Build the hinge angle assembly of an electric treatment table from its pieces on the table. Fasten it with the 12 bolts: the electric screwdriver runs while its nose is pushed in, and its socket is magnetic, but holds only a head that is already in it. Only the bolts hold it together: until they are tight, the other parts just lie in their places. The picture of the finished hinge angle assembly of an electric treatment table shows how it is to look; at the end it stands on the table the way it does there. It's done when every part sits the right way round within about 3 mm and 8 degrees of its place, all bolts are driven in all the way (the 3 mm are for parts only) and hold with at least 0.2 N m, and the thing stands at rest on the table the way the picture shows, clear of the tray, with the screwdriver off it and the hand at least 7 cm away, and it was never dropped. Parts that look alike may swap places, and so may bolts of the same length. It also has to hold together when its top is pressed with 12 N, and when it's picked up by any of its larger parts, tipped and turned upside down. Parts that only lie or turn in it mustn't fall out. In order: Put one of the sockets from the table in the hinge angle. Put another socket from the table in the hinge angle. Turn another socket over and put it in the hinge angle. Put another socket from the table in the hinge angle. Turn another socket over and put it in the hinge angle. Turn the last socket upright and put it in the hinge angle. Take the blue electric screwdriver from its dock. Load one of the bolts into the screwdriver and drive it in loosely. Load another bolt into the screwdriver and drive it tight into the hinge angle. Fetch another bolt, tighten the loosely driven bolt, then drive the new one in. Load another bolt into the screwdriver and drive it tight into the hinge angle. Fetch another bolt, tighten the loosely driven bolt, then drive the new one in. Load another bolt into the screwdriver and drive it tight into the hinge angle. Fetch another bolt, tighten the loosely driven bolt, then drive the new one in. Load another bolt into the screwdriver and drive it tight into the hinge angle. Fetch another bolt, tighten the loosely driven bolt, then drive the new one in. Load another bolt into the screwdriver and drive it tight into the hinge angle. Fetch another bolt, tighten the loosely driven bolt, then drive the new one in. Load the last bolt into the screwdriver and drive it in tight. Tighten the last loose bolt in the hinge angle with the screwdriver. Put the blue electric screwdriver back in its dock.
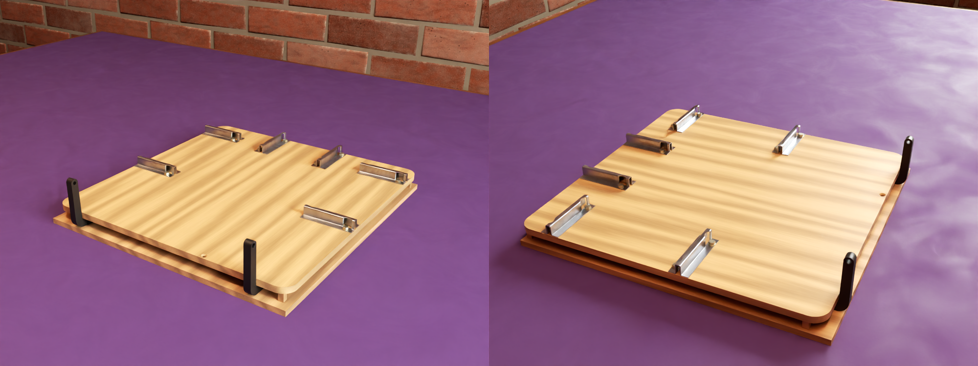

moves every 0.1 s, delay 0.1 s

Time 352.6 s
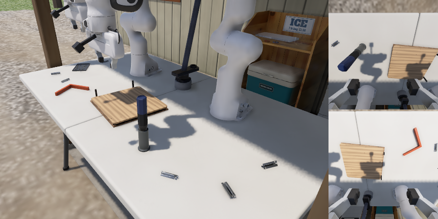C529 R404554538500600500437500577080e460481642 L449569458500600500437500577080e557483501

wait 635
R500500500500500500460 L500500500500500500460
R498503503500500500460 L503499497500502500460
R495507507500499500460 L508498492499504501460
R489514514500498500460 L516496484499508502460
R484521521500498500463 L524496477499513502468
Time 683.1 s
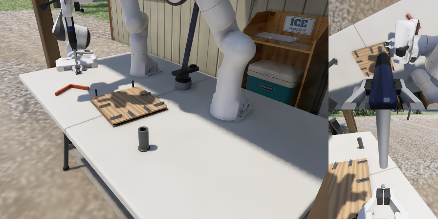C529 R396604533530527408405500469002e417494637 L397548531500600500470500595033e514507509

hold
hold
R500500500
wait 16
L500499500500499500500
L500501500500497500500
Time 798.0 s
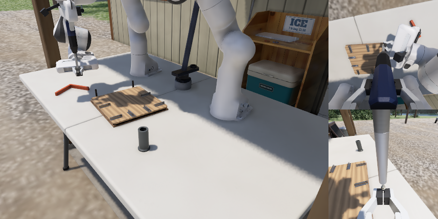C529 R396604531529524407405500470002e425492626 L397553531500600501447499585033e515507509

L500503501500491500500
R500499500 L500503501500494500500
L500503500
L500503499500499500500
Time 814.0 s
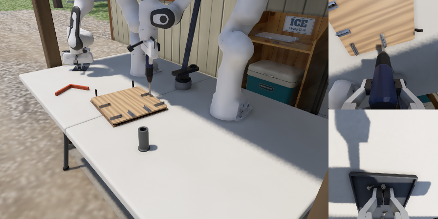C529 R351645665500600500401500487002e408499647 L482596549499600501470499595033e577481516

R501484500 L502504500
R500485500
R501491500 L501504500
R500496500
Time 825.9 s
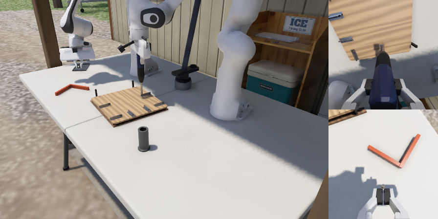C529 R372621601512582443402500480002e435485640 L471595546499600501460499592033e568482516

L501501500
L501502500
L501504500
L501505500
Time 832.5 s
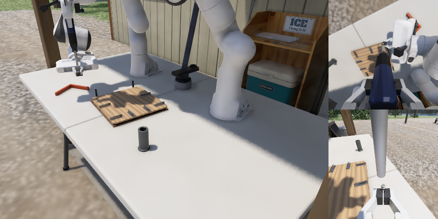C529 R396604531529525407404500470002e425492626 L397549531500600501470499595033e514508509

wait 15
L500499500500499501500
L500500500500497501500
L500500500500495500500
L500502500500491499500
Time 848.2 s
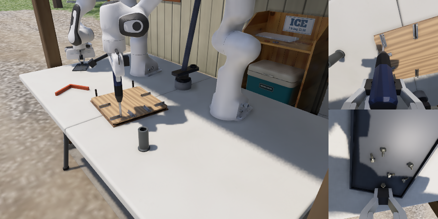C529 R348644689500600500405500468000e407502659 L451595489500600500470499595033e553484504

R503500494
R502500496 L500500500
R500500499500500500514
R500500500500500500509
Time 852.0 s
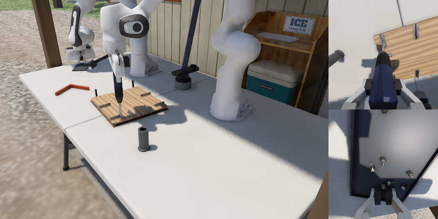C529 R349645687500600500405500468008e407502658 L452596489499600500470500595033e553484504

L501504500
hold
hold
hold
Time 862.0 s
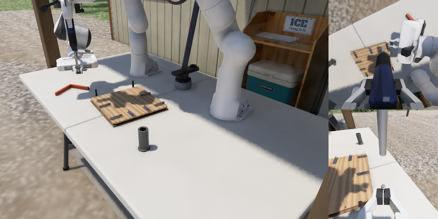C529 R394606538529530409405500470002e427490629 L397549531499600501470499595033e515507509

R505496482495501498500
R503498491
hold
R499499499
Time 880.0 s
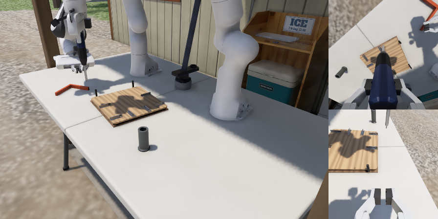C529 R386613560542550425416490447008e425490633 L412564516499600500490499599033e530494503

R485515540509486512500 L534522467500494500500
R485514541508486512500 L534521467500493499500
R486514541508486512500 L534522466500493499500
R486513540508486512500 L533521467500494500500
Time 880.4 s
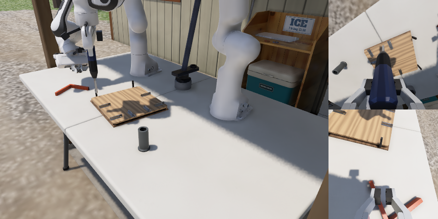C529 R380620579546567442433484428008e424490636 L427575500499600501479499598033e544487502

R486513540508486512500 L532521468499494499500
R486512540507485512500 L527521475499495499500
R486511540507485511500 L519522482500496499500
R486510539506485511500 L510519490
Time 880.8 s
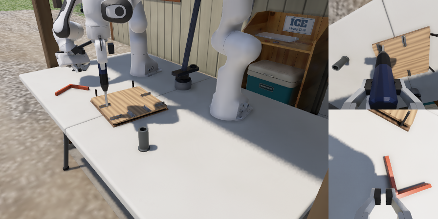C529 R375624594544579457449482416008e424490637 L438583489499600500472499596033e548485502

R486509539506485511500 L504514496
R486509539506484512500 L501506499
R487508539505484512500
R487508539505484511500 L500499500
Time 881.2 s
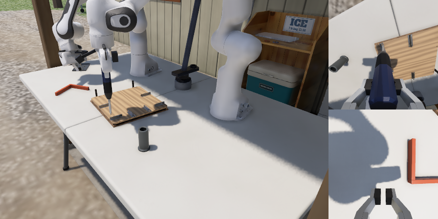C529 R370628610539588473472483406008e423490639 L441590486500600501470499595033e547486501

R487507539505484511500
R487507539504484511500
R487507539504484511500
R488507538503484511500
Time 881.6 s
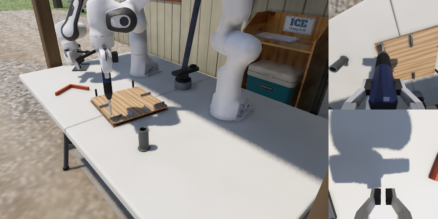C529 R365631627529595486497486401008e423490642 L441590486500600501470499595033e547486501

R488506537503484511500
R488506537503483510500
R489506536503483509500
R489505535502484509500
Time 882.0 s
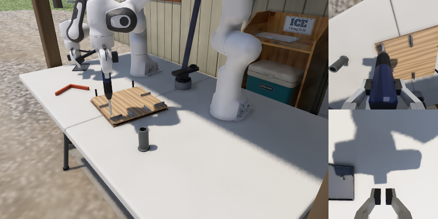C529 R360634642517598495523491403008e421491645 L441590486500600501470499595033e547486501

R489504533501484510500e495503521
R491504529501486508500
R493505524500488507500
R495507515500492505500e495506525
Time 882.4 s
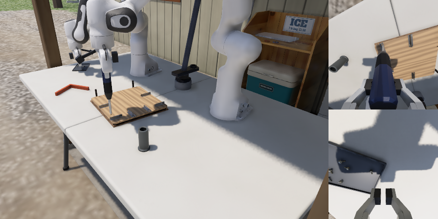C529 R356635656505600500545497411008e419492652 L441590486500600501470499595033e547486501

R498509509
R499507502500499501500
R500503501
hold
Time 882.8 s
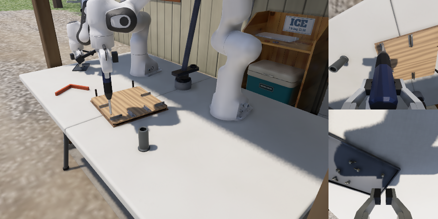C529 R354638661501600500552500414008e417494659 L441590486500600501470499595033e547486501

hold
R500500500
hold
hold
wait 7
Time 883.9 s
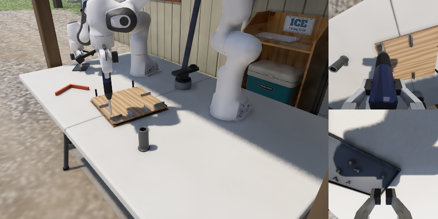C529 R355639661500600500552500414008e417494659 L441590486500600501470499595033e547486501

hold
hold
hold
hold
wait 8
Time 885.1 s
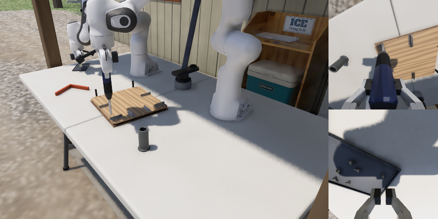C529 R355639661500600500552500414008e417494659 L441590486500600501470499595033e547486501

hold
hold
hold
hold
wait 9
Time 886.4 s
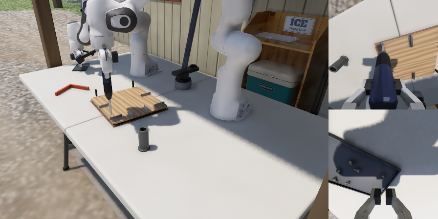C529 R355639661500600500552500414008e417494659 L441590486500600501470499595033e547486501

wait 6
R500501500
R503505502500501500500e498503507 L499502499
R506509504500502500500 L499507499
R507512505499502500500 L500509499
R506512503e493507509 L500507499
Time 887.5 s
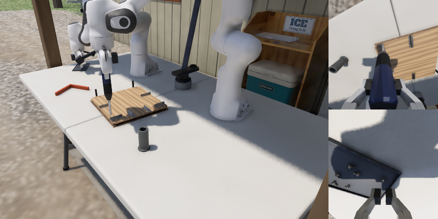C529 R356640661500600500550500414008e416495661 L441591486500600501470499595033e546486501

R504511503500501500500 L500504499
R501506501500500500503e496505506 L500503500
R500503500500500500503 L500502500
R500501501500500500497 L499501501
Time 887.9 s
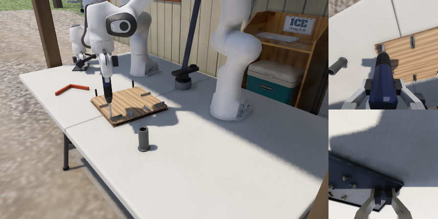C529 R357645662501600500550500413011e413498663 L441594485500600501470499595033e545487500

L499501500
R500500500 L500501500
hold
R500499500
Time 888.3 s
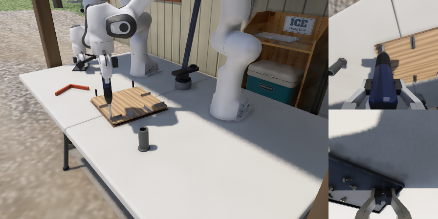C529 R357645662501600500550500413007e413498664 L441595485500600501470499595033e544487500

R500495501
R500491501e509495504
R499494504
R500502508
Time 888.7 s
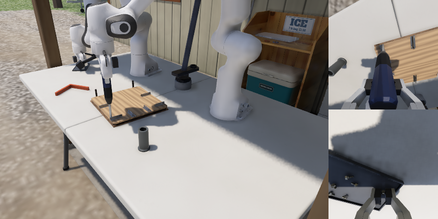C529 R357643663500600500550500413007e415497664 L441595485500600501470499595033e544487500

R500506507e497505509
R500506503500500500504
hold
R500502499
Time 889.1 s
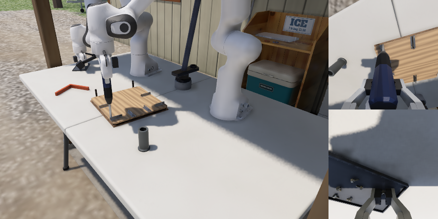C529 R357644665501600500550500413007e414498667 L441595485500600501470499595033e545487500

hold
R500500500
hold
hold
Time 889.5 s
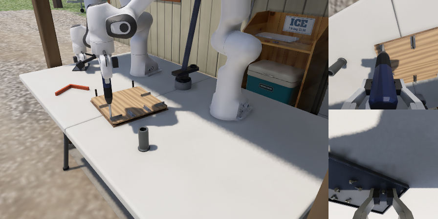C529 R357645665501600500550500413011e414498667 L441595485500600501470499595033e544487500

hold
hold
R497500499
R494500497e499502505
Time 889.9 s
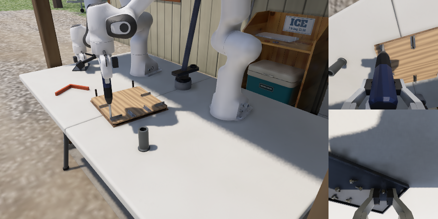C529 R357645665500600500550500413011e414498667 L441595485500600501470499595033e545487500

R493500496
R494500496
R495501497 L500499500
hold
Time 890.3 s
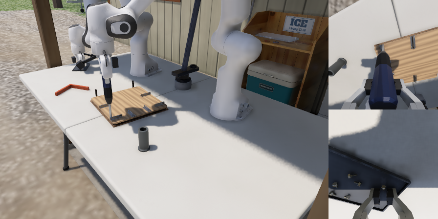C529 R355645663501600500550500413011e413499668 L441595485500600501470499595033e545487500

R500501500
hold
hold
hold
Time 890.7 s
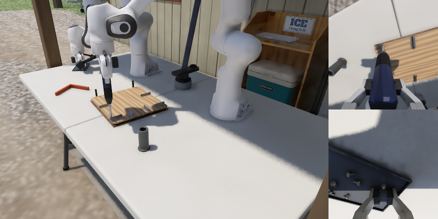C529 R354645663501600500550500413011e413500668 L441595485500600501470499595033e545487500

hold
hold
hold
hold
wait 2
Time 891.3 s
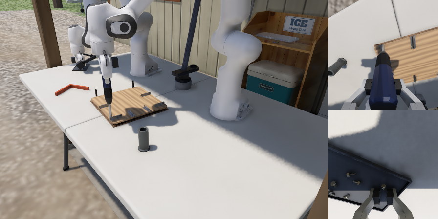C529 R354645663500600500550500413011e413500668 L441595485500600501470499595033e545487500

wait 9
R500500500500500500489
L500500500
L501501501
L501503501
L501504501
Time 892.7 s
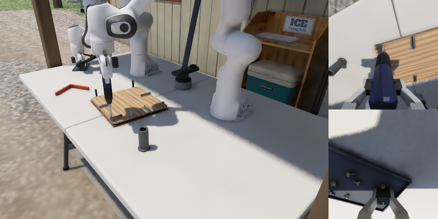C529 R354645663500600500550500413002e413500668 L441595486500600501470499595033e545487500

L501505500500500500500
L502505500
R500498500 L502505500
R500494500 L501505500
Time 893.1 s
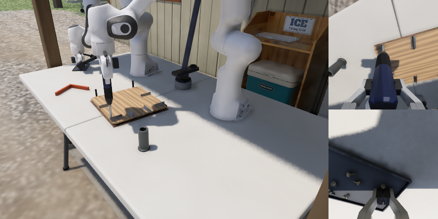C529 R354645663501600500550500413002e413500668 L441596486499600500470499595033e545487500

R500488500
R500484500
R500485501
R500489501
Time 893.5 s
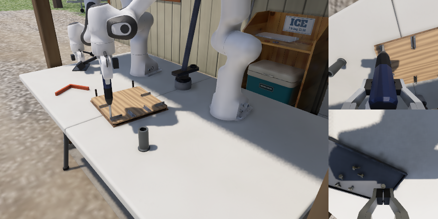C529 R354640663500600500550500413002e416497668 L441596486499600501470499595033e544487500

R500494500 L501505500
hold
hold
hold
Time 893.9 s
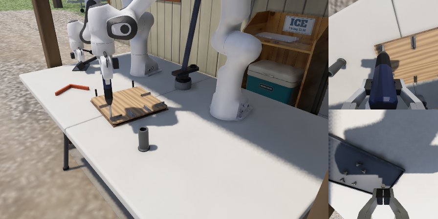C529 R354638663501600500550500413002e419495667 L441596486499600501470499595033e544487500

L501505501
hold
hold
L501505500
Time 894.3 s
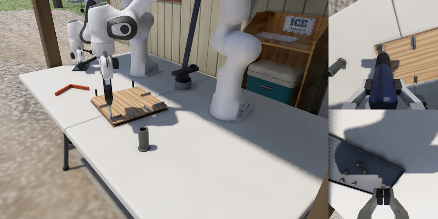C529 R354638663500600500550500413002e419495667 L441596486499600500470500595033e544487500

hold
hold
L501505500
hold
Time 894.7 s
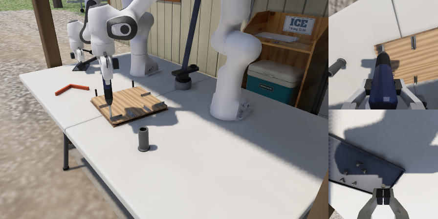C529 R354638663500600500550500413002e419495667 L441597486499600500470500595033e544487500

hold
hold
hold
hold
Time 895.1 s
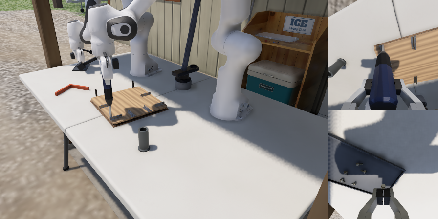C529 R354638663500600500550500413002e419495667 L441597486499600500470499595033e544487500

hold
hold
hold
hold
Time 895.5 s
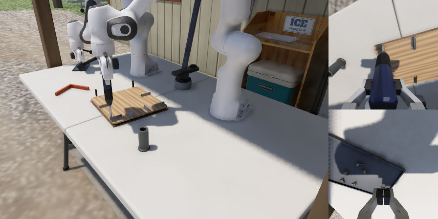C529 R354638663500600500550500413002e419495667 L441597486499600500469499595033e544487500

hold
hold
hold
hold
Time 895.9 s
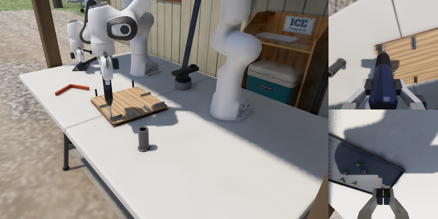C529 R354638663500600500550500413002e419495667 L441597486499600500470499595033e544487500

hold
hold
hold
hold
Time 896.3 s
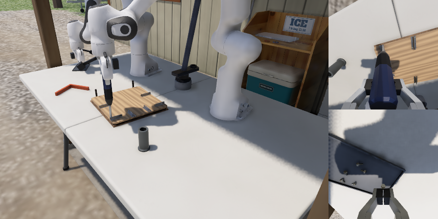C529 R354638663500600500550500413002e419495667 L441597486499600500470499595033e544487500

hold
hold
hold
hold
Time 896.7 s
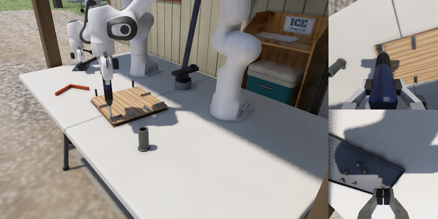C529 R354638663500600500550500413002e419495667 L441597486499600500470499595033e544487500

hold
hold
hold
hold
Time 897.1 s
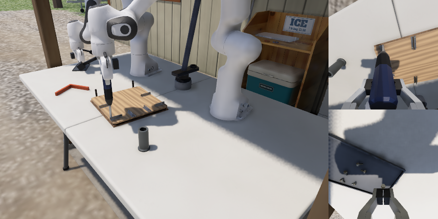C529 R354638663500600500550500413002e419495667 L441597486499600500470499595033e544487500

hold
hold
hold
hold
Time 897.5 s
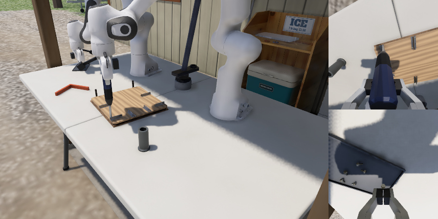C529 R354638663500600500550500413002e419495667 L441597486499600500470499595033e544487500

hold
hold
hold
R501499499 L501503500500499500500
